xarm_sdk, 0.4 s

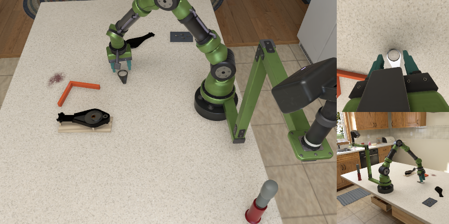R 377 -214 37, 3 -24 -97, -99 -14 0, 56. Camera 249 765 891, -5 -64 -77, -100 8 0
arm.set_servo_cartesian([376.8, -214.5, 37.4, 179.8, -13.7, -81.7])
arm.set_gripper_position(505)

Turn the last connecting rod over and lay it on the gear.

arm.set_servo_cartesian([376.2, -212.1, 44.5, 179.9, 11.7, -81.8])
arm.set_gripper_position(649)
